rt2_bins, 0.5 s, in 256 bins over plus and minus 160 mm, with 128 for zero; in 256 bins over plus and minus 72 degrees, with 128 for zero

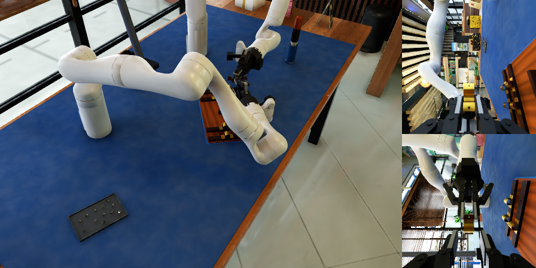R 452 4 910, -72 70 -1, 1 -1 -100, 33. L 412 77 910, 7 -100 -1, 0 1 -100, 17. Camera 875 -877 1617, -40 60 -70, 83 55 0

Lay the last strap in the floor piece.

0 115 140 128 128 128 128 157 128 128 128 128 128 128 218
